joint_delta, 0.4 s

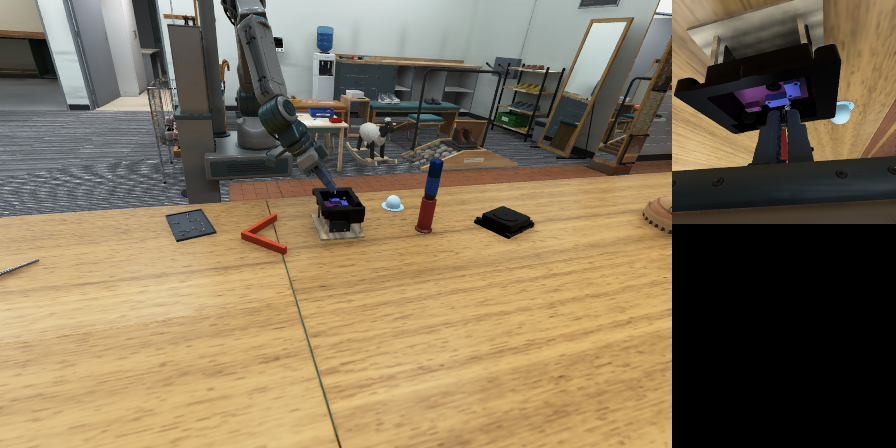R joints 101 35 15 107 46 41 -112, 196 -519 114, 60 -12 -79, 23 97 3, 6. Torso joints 454. Base. Camera -70 -1334 458, 29 83 -47, 95 -30 6

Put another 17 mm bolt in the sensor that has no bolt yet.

R502504509502504489478497 B500500500
